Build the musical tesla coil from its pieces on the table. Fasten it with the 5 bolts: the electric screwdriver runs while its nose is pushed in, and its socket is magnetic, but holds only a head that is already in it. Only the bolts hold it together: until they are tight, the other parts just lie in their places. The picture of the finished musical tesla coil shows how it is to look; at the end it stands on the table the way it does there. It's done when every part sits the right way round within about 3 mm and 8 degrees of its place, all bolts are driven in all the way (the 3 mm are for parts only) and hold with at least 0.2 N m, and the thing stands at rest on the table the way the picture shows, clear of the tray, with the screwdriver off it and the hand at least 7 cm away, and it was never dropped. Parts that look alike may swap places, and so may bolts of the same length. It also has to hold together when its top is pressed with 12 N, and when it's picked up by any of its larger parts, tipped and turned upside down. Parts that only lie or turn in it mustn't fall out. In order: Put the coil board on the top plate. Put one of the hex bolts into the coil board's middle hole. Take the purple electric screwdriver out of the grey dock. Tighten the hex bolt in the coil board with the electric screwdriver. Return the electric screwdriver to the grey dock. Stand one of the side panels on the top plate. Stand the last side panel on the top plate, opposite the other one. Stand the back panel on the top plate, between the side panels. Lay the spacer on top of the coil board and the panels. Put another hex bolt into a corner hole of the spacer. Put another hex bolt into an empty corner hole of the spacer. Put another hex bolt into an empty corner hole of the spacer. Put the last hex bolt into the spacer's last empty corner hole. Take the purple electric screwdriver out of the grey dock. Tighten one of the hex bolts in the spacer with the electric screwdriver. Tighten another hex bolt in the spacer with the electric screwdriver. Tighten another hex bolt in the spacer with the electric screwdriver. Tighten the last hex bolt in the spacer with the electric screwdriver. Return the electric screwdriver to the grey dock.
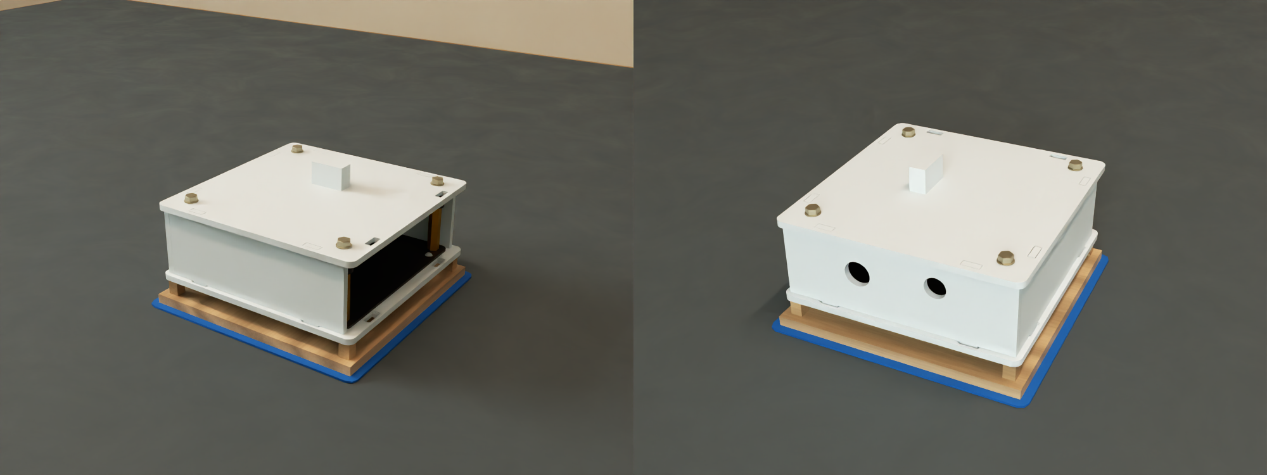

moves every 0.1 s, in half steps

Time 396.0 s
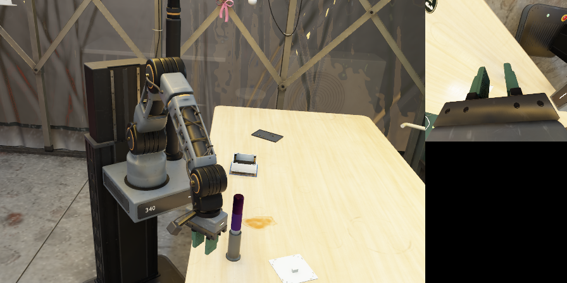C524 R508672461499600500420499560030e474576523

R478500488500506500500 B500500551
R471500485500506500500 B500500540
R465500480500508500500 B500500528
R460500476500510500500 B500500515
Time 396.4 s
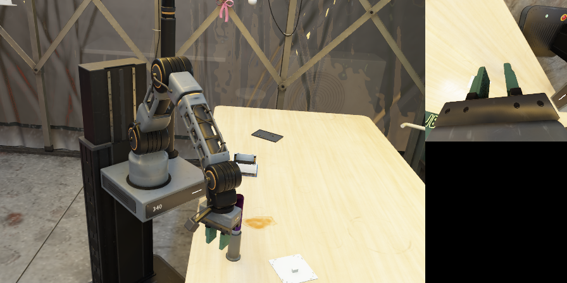C524 R514672464499600500417499556030e478576526

R459500474500510500500
R463500476500510500500
R473500484500508500500
R485500491
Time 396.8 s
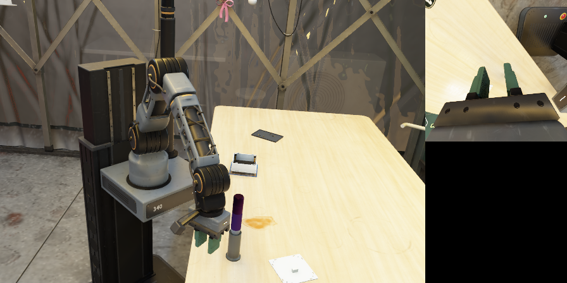C524 R507672460500600500420499561030e476576524

R493500497
hold
hold
hold
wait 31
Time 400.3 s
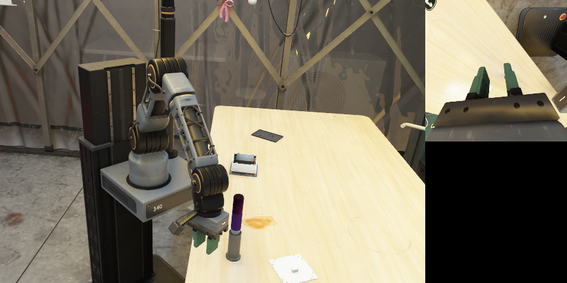C524 R507672460499600500420499561030e475576524

R519510507500504500500
R543524515500510500500
R562532522500514500500
R572534527499518498500
